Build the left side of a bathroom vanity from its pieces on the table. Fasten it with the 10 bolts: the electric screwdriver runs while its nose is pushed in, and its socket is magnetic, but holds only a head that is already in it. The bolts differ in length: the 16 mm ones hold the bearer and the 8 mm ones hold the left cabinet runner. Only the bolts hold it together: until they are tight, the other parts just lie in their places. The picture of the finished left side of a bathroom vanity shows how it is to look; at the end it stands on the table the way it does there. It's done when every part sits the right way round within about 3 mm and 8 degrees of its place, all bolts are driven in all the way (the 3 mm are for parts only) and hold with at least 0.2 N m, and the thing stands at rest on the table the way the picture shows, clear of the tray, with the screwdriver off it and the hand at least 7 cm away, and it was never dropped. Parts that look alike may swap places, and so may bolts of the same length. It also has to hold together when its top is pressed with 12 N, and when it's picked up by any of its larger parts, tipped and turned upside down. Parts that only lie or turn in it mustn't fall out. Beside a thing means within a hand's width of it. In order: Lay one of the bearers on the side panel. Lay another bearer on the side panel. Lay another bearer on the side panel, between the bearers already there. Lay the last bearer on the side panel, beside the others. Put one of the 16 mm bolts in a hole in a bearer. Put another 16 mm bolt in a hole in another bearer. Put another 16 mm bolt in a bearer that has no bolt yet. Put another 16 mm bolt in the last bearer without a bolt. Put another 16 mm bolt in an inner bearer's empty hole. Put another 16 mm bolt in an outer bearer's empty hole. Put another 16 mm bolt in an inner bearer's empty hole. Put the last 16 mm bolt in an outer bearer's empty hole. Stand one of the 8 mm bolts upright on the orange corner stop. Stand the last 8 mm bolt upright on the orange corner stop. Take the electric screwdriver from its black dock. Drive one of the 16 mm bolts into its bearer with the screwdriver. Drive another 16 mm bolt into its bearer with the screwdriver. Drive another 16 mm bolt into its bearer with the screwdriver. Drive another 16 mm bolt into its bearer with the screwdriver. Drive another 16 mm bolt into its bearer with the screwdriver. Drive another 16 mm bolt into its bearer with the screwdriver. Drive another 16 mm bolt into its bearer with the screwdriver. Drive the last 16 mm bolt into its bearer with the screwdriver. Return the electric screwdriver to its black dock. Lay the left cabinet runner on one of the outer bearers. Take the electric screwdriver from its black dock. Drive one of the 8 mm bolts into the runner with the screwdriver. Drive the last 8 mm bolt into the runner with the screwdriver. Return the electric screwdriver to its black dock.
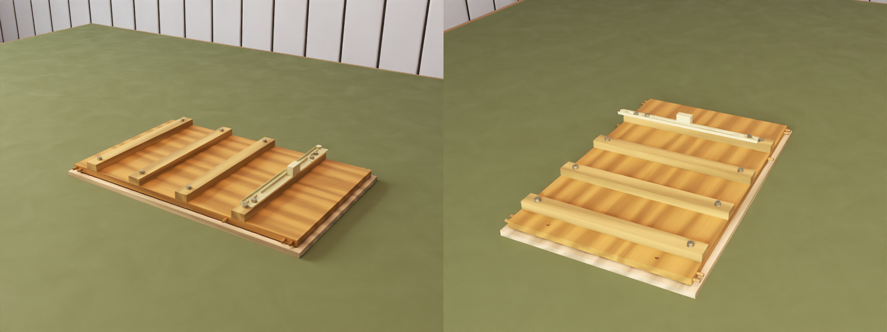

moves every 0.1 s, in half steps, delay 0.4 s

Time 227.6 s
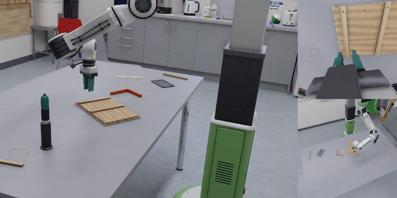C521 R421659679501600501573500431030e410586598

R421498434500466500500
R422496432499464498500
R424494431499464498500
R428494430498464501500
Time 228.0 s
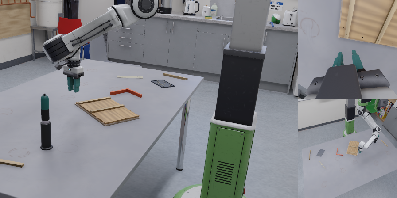C521 R404657665500600501588500452030e411584583

R433496426498464501500e509488455
R433500423500464500500
R435502419500464500500
R442498415500464500500
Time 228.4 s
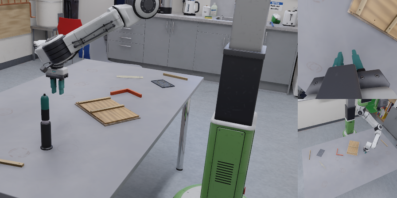C521 R388656650501600501597499477030e413583572

R450494409498462501500
R453496406498462501500e520490456
R459498404500462500500
R466500400500462500500
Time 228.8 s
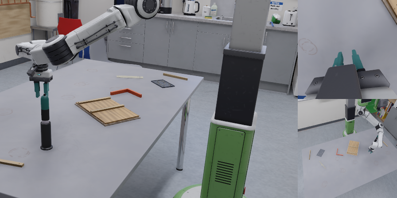C521 R373656630501600501600499507030e417582563

R476502399500462500500
R484504400498462501500e530498455
R490506400498464501500
R494506399500464500500
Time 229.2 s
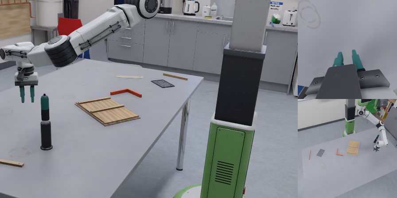C521 R365656612501600501595499532030e422581554

R500508399500464500500
R506510400499464498500
R508510400499466498500e538498464
R510510399500466500500
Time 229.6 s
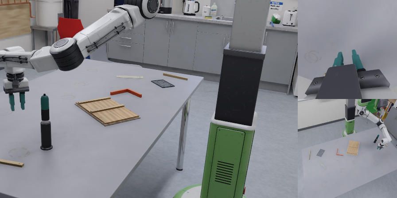C521 R362657587500600501581499559030e429581544

R510510399500466500500
R510510399500466500500
R510508399498466501500
R510506399498466501500e524494479
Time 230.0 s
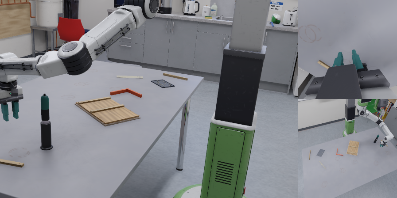C521 R364659568500600501565499576030e438582537

R507510401500466500500
R508518406500468500500
R508532421500472500500
R508546440497480500500
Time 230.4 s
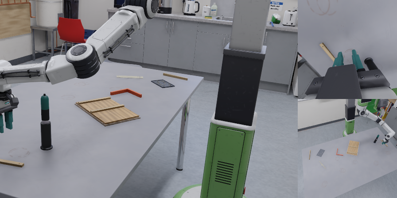C521 R366661547500600501544499590030e445582532

R506552461497488500500
R503546479500494500500
R501532489
R500518494
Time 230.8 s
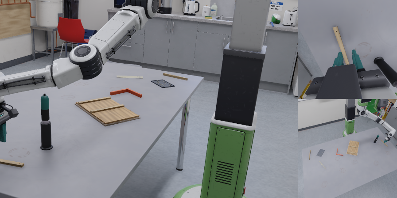C521 R367668529500600501525499597030e446584532

R500510500498500501500
hold
hold
hold
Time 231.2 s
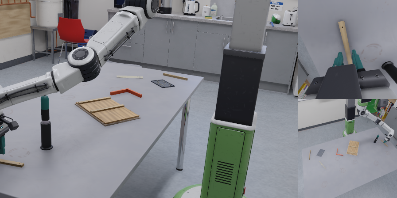C521 R368676526500600501522499598030e444586535

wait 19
R501504502
R503510503
R503514503499498498500
R503516503
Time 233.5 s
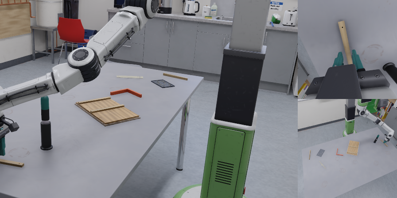C521 R368676526500600501522499598030e444586535

R503514500
R503508500
R500504500
hold
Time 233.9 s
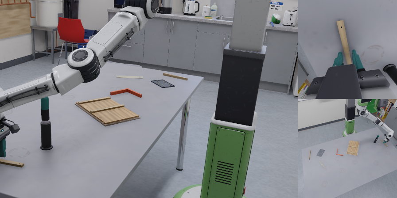C521 R368679527501600500521500598030e443588537

hold
R501498502500500500494
hold
hold
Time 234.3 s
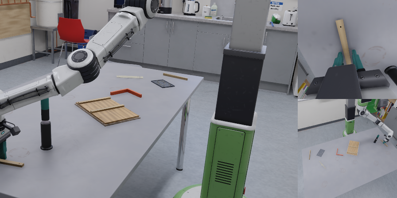C521 R368680527501600500521500598030e443588537

hold
hold
R502500499500500500494
hold
R500500500500500500494
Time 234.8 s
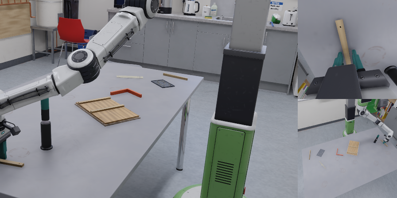C521 R368680527501600500521500598026e443588537

hold
R500498500500500500494
R500498500
hold
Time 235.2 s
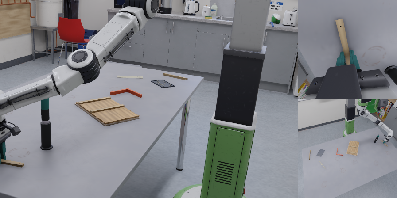C521 R369680527501600500521500598016e443588537

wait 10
R500494500
R500486500
R503472500e511484480
R504456499
R502432496
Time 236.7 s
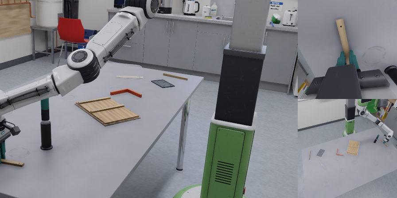C521 R368680527501600500521500598015e443588537

R500412494
R502402496
R503400500
R504398505500500500500e515454468
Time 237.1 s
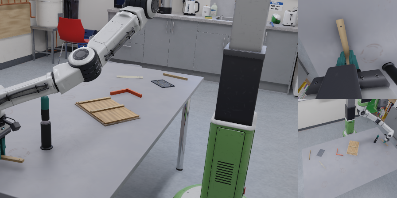C521 R369673527501600500521500598015e446584532

R504396505
R500394503
R496396501
R494398500e496448483
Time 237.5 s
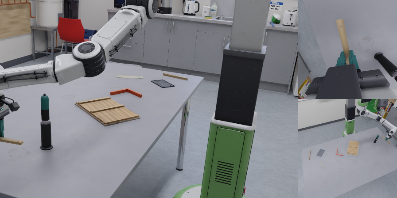C521 R369652526500600500521500598015e451576524

R497402497
R497416497
R497434500
R497458503
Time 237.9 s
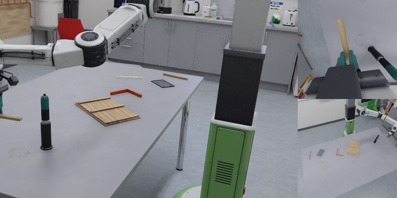C521 R369630527500600500521500598015e451565520

R500476503
R501490502
hold
hold
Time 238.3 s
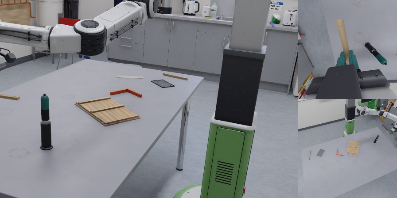C521 R368613526500600500521500598015e450558518

hold
hold
hold
hold
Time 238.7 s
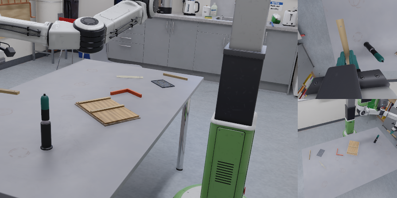C521 R368611527500600500521500598015e450558518

B500496500
B500488500
B500480500
B500472500
B501465500
B501458500
B500451500
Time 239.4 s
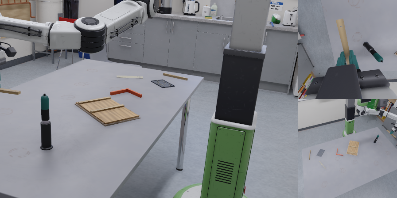C521 R370611530500600500521500598015e452558523

R501498502 B500445499
B501440499
B501437500
B500434500
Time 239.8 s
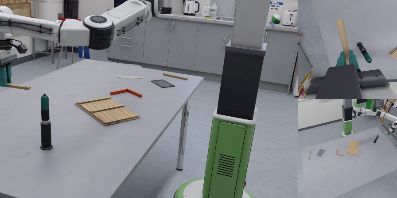C521 R376611549500600500521500598015e458558540

B500432500
B501431500
B501432499
B500434499
